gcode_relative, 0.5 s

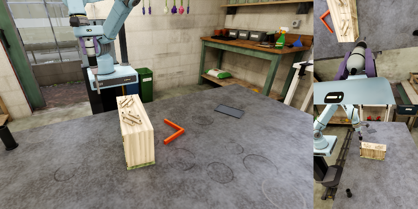R 550 -98 399, 26 1 -97, 5 -100 0, 33. Base. Camera 1273 -111 521, -81 34 -48, 40 92 -2

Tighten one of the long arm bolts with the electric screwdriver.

G91 G1 X18.9 Y105.7 Z-4.5 A0.1 B0.0 C-7.1 S20.4
